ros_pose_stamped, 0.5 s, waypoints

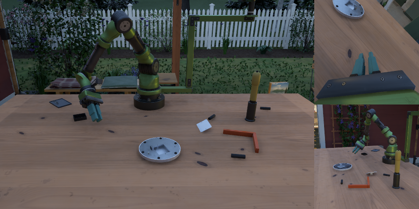R 315 -216 68, 70 37 -61, 70 -53 48, 15. Camera 1311 31 539, -92 1 -38, 1 100 0
pose: {position: {x: 0.3154, y: -0.2163, z: 0.0678}, orientation: {x: 0.757, y: 0.484, z: 0.437, w: 0.038}}
gripper: {position: 0.0152}

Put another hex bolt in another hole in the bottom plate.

pose: {position: {x: 0.1756, y: -0.3519, z: 0.0658}, orientation: {x: 0.753, y: 0.608, z: 0.237, w: 0.086}}
